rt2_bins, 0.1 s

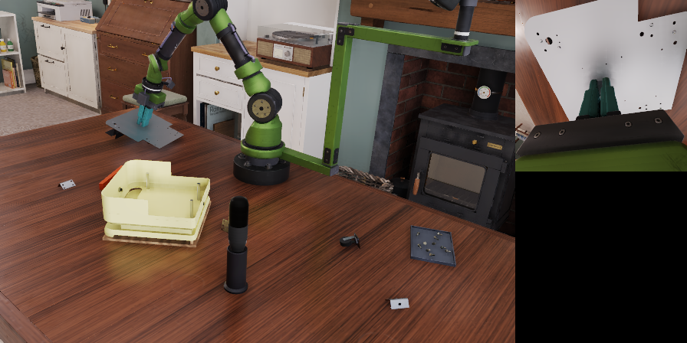R 86 -461 830, 10 -29 -95, -30 90 -31, 8. Camera 1057 870 1362, -70 -59 -40, -66 75 5

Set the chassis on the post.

0 134 132 140 129 129 130 255
